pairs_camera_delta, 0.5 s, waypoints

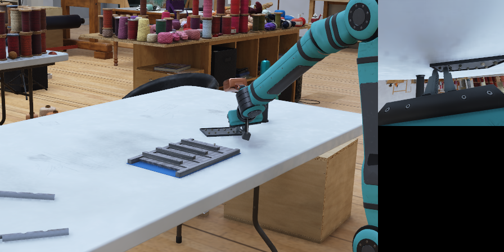R 183 8 2200, -7 39 92, -98 14 -14, 13. Base. Camera 572, 2 -97 -25

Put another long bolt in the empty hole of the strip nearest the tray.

position x=+0 y=+1 z=+0 rotation rx=-0.1 ry=+0.0 rz=+0.0 grip=-13
